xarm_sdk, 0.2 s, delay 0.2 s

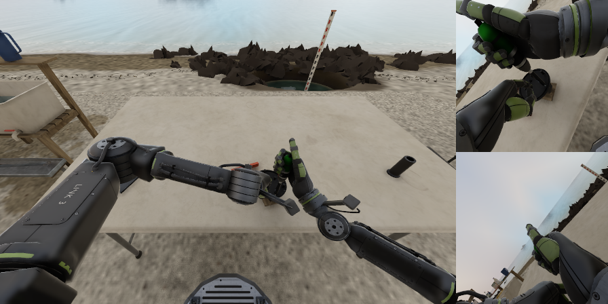R 415 -118 239, 32 93 19, 92 -36 18, 0, tips 65 95 80, 22 45 80, 5 36 70, -11 33 67, -29 47 76. L 373 -100 97, 0 0 -100, -87 50 0, 0, tips 33 -78 94, 29 -110 121, 6 -41 64, -10 -38 59, -22 -38 54. Base. Head 0 45. Camera 103 -2 580, 71 0 -71, 0 -100 0
right.set_servo_cartesian([415.3, -117.6, 239.2, 44.1, -75.0, -154.3])
right.set_gripper_position(0)
right.move_thumb(64.9, 95.3, 79.7)
right.move_index(21.6, 44.6, 80.2)
right.move_middle(4.8, 35.9, 70.0)
right.move_ring(-11.0, 33.2, 67.2)
right.move_little(-28.9, 47.0, 75.5)
left.set_servo_cartesian([372.9, -99.7, 97.1, 179.8, -0.1, -119.9])
left.set_gripper_position(0)
left.move_thumb(32.8, -78.0, 94.1)
left.move_index(28.6, -110.1, 121.4)
left.move_middle(5.6, -40.7, 63.8)
left.move_ring(-9.9, -37.9, 58.9)
left.move_little(-21.9, -37.7, 54.5)
base.move(0.0, 0.0, 0.0)
head.move(0.0, 45.0)

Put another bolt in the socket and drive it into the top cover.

right.set_servo_cartesian([414.8, -118.5, 237.4, 44.8, -75.1, -155.0])
right.move_thumb(64.0, 95.5, 80.1)
right.move_index(21.6, 44.6, 79.2)
right.move_middle(4.8, 36.4, 69.3)
right.move_ring(-11.2, 33.8, 66.5)
right.move_little(-29.0, 47.6, 75.5)
left.set_servo_cartesian([372.7, -99.6, 97.2, 179.8, 0.0, -119.9])
left.move_thumb(33.1, -77.2, 94.3)
left.move_index(28.1, -109.2, 121.8)
left.move_middle(5.5, -40.7, 63.7)
left.move_ring(-10.0, -37.7, 59.5)
left.move_little(-21.8, -37.7, 54.3)
base.move(0.0, -0.1, 0.0)
